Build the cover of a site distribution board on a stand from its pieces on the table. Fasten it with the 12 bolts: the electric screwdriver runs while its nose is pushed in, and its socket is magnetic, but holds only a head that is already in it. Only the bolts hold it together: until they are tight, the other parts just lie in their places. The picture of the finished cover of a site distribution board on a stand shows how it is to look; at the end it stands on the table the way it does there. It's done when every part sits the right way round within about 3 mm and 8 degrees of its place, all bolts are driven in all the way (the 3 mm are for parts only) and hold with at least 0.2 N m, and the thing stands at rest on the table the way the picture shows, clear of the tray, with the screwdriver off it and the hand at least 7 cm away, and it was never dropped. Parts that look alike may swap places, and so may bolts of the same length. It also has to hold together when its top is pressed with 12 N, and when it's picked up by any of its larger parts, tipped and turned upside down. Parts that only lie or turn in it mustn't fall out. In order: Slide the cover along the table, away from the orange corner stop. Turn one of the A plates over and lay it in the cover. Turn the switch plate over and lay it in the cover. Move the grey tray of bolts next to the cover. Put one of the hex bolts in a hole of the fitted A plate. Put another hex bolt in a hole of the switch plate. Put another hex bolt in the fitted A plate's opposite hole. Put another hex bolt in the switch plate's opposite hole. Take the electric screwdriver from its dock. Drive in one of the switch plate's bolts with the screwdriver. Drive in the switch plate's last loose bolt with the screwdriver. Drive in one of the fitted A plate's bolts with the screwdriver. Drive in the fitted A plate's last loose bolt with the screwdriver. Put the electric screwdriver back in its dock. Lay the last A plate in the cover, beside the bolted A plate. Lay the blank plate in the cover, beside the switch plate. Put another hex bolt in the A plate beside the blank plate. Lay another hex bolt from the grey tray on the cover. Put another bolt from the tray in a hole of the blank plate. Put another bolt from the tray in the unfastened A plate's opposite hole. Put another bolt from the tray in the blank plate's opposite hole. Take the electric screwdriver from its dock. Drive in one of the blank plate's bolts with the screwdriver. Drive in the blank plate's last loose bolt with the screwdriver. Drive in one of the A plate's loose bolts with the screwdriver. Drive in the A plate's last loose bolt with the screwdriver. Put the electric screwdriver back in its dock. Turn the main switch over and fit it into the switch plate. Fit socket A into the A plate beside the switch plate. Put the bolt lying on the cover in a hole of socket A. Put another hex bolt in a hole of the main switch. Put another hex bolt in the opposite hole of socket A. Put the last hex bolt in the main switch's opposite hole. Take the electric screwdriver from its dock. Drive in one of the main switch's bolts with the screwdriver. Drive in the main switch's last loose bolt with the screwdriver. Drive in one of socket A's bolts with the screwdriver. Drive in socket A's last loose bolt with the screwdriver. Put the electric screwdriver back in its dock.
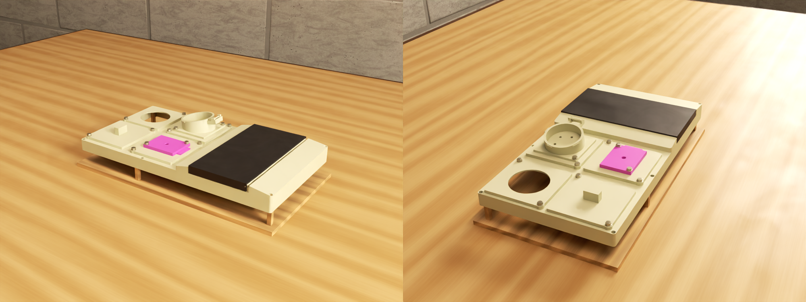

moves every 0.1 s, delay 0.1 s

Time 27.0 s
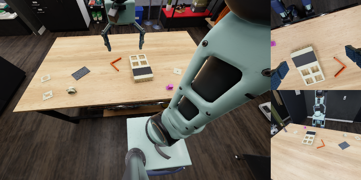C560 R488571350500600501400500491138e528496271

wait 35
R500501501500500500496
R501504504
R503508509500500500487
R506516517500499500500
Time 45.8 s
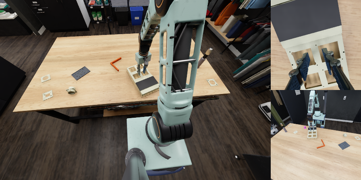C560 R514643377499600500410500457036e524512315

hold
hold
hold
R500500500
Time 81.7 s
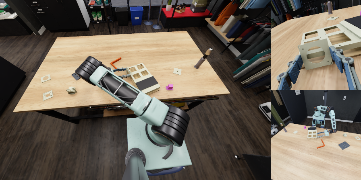C560 R481655385586529541543499410073e457569311

R506469496497510507500
R514465497496515511500
R518465498495519515500
R521470499496522517500
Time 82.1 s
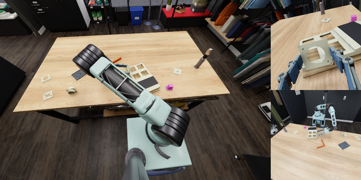C560 R483642383587540528531500405073e463555313

R523478500497524519500
R524487500499525519500
R524494500501525519500
R523498500503525520500
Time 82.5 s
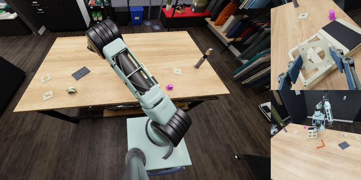C560 R492632383577564497496500400073e479542322

R524500499505524520500
R525501499507525519500
R524501500508525518500
R524503501510525518500
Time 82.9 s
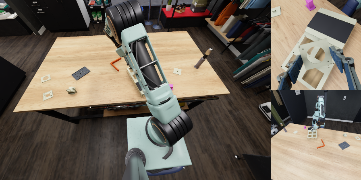C560 R501632382554582480465500406073e496532326

R524506501512525517500
R524511501514525515500e529476486
R524517501515524513500
R523519501515523511500
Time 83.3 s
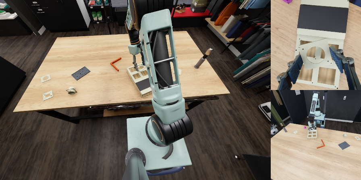C560 R512635383519596481429500430073e511521323

R521517501514521509500
R515516501511515507500
R508517501507508504500
R503515501503504501500
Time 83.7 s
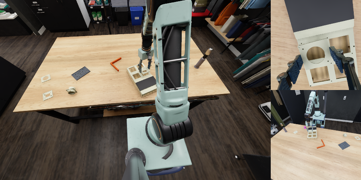C560 R521643384501600498411500455073e520515318

R500510500
R499505500
hold
hold
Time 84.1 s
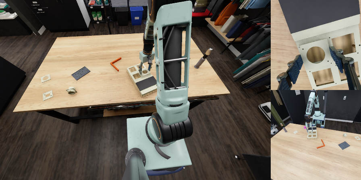C560 R521647384500600501409501458073e520516320

hold
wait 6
R501501500499499499500
R503502500499499497500
R502503500499500496500
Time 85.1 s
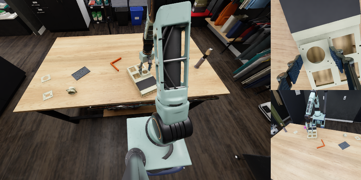C560 R521648384501600500410501457073e520516320

R501503499499500496500
R500503500499500497500
R500503500
R500502500
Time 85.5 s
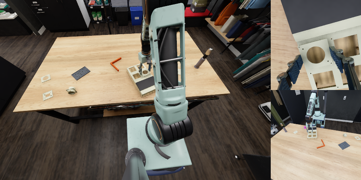C560 R522649384506600499410505457073e517518321

R499502500
R498501501
R498501501
R498501501
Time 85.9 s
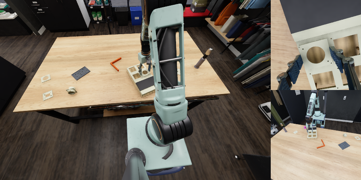C560 R521650384506600499410505457073e516518322

hold
R499500500501500501500
R499500499501499502500
R500500500501499502500
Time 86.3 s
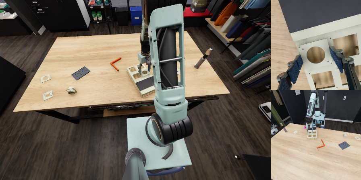C560 R521650384506600500410505457073e516518322

R500501500500499502500
R500500500
R500500500500500501500
R500500500501501501500
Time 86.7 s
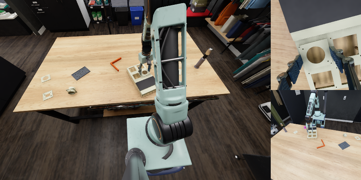C560 R521650384503600500410503456073e518518322

R500500499
R500500499500502501500
hold
hold
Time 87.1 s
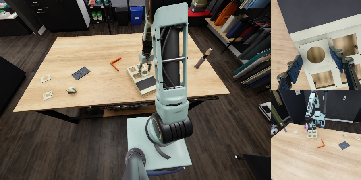C560 R521650384502600501409502458073e519517321

hold
R500501500500500500500
R501501500500499501500
R501501500
R501501500
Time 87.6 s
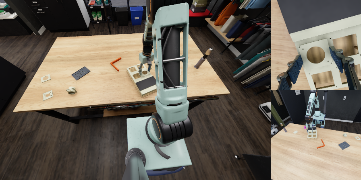C560 R521650384501600501410501457073e519518321

R500501500500500501500
R500502499
hold
R500502500
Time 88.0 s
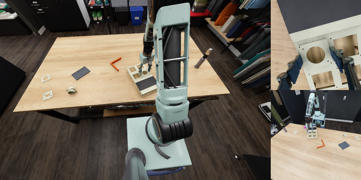C560 R521651384500600501410500457073e520518322

hold
hold
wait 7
R500502500500500500514
R500502500500500500506
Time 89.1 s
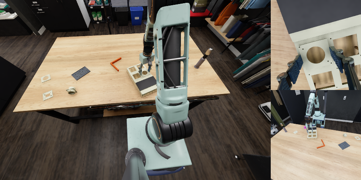C560 R521651384500600501410500457073e520518322

R500501500
R500495500
R500489500
R500484500
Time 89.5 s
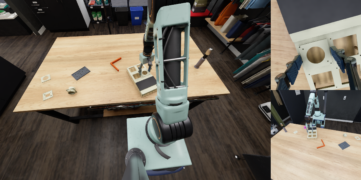C560 R521650384500600501410500457080e520518322

R500482500
R500487501
R500494501
hold
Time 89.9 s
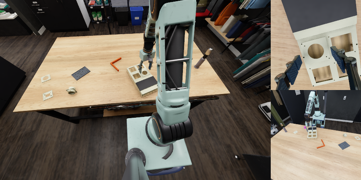C560 R521644384500600501410500457079e521515318

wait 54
R500499500
R499497499
R497494498500502500500
R490492497500505500500
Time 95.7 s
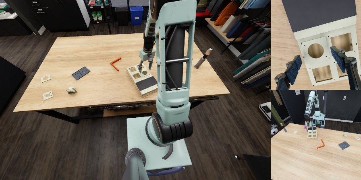C560 R521643384500600501410500457080e521514318

R481491495500509500505
R471493492500514500500
R463495489500518500500
R460497488500520500500
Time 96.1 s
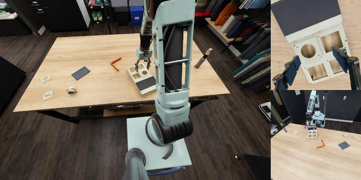C560 R513640382500600501405500470084e517512314

R460498488500521500500
R461499488500521500500
R460499489500520500500
R460498489500520500500
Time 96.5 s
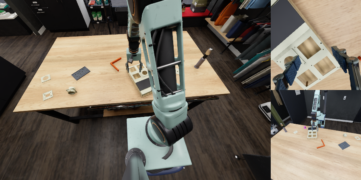C560 R496639377501600501400501501085e508512309

R460498489499521500505
R460499487499521501500
R459499487500521501503e477503488
R459498487500520500500
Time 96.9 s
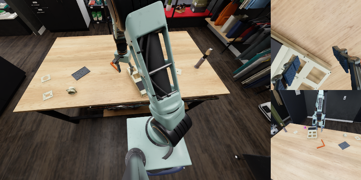C560 R481638372501600500404501528089e499513305

R458498487500520500500
R459499487500520501500
R460499487500520501500
R460498488500521500500
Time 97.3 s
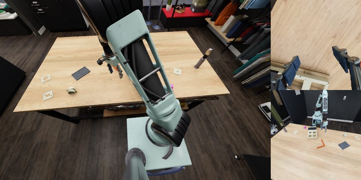C560 R463638366501600500417501556088e489515300

R459498488500520500500
R462498489500518500500
R468498490500516501500
R478499494500511501500
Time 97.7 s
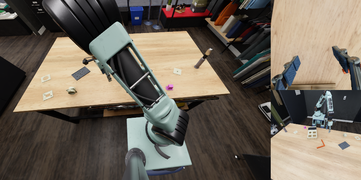C560 R444637360502600500441501581088e480519295

R488499496500506500500
hold
hold
hold
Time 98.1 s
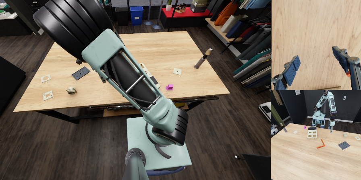C560 R437636358502600500451501587088e477521294

hold
hold
B500501500
B500506500
B500512500
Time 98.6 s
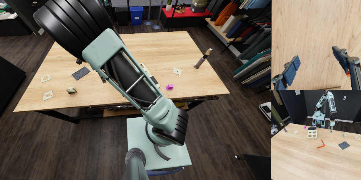C560 R437636358501600500450501587088e477521294

R499501500 B500519500
B500525500
B500529500
B500532500
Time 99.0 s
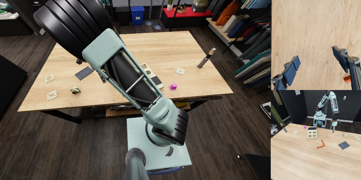C560 R437636358501600500450501587088e479521294

B500534500
B500533500
B500532500
B500529500
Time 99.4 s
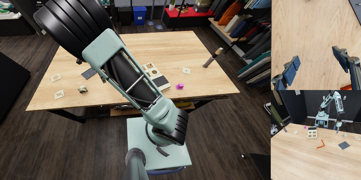C560 R437636358501600500450501587088e479521294

B500525500
B500519500
B500513500
B500507500
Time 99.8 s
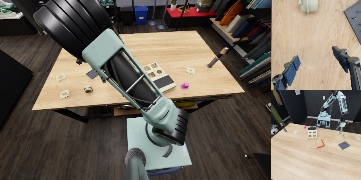C560 R437636358501600500450501587088e478521294

hold
hold
hold
hold
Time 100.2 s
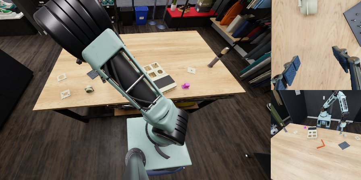C560 R437636358501600500450501587088e477521294

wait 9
R497501499499500501500
R492501498498500503500
R483503496496500507500
R473506493494500511500
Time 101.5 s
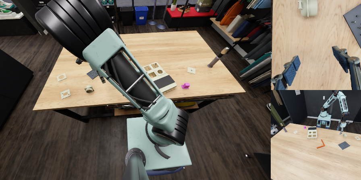C560 R436637358499600498450501587088e477521295

R465508492492500514500
R461509492491500516500
R460507492491500516500
R460504491491500517500
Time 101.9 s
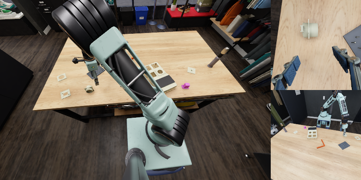C560 R421640354480597487450501587088e478524302

R460502491490500517500
R461501492490500517500
R460500491490500517500
R459499490491501518500
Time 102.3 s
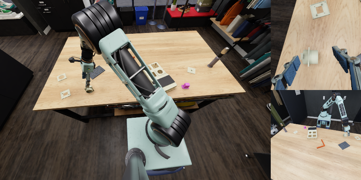C560 R404641350458587474450502586088e479531312

R458500490491501518500
R459501490490500517500
R460506491490500517500e495533521
R462512492491501517500
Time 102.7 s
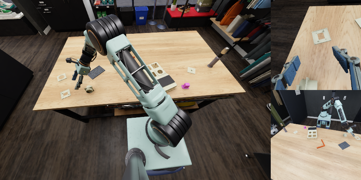C560 R388641347441572464450502586088e479541321

R465517493492501515500
R469520494493500514500
R477517495494500511500
R486512497496501506500
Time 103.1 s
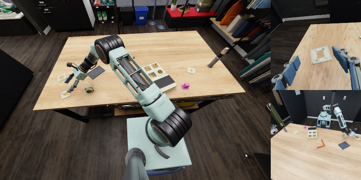C560 R370648343426549455449502586088e476559329

R493505498499501503500
R497503498
hold
hold
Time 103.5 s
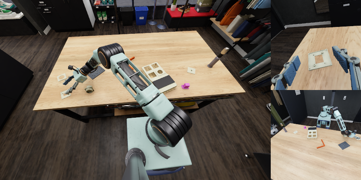C560 R366651342423543454449501586088e475566331

hold
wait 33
R499501500
R498505499
R496509498
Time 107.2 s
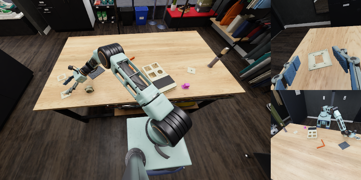C560 R366651342422543454450501586088e475566331

R495514498
R496516498500501501500
R498515499
R500513500
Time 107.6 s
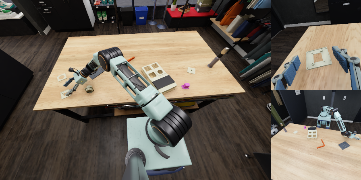C560 R364656341422543454449501586088e474571331

R500510500
R500506500
R500502500
hold
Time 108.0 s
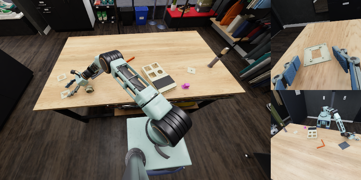C560 R364661341422543455450501587088e473575331

hold
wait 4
R500501500
R500502500
R500503500
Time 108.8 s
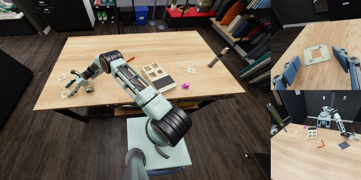C560 R364661341422543455450501587088e473575331

R500503500
R500503500
R500502500
R500502500
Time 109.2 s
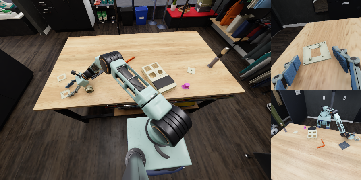C560 R364662341422543455450501587088e473576331

R500503500
R500500500
hold
hold
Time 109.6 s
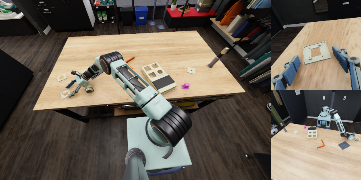C560 R364663341422542455450501587088e473577331

hold
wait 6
R500500500500500500479
hold
R500499500
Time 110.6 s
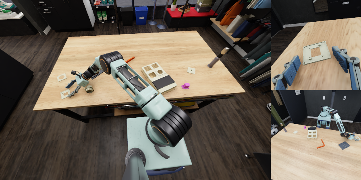C560 R364662341422543455450501587082e473576331

hold
hold
hold
R500500500500500500492
